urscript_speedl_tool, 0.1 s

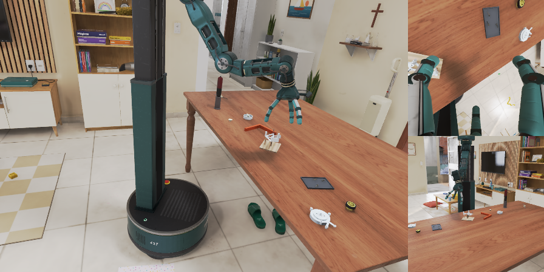R 402 419 1078, 0 93 -36, -61 -28 -74, 148, tips 0 -84 153, 73 42 153, -73 42 153. Base. Camera 627, 3 44 90, 100 -8 0

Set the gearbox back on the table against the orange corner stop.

speedl(in_tool([-0.146, -0.147, -0.044, 0.35, -0.41, 0.58]), a=5)
rq_move(0)
set_thumb([0.000, 0.000, 0.000])
set_index([0.000, 0.000, 0.000])
set_middle([0.000, 0.000, 0.000])
set_base([0.000, 0.000, 0.00])
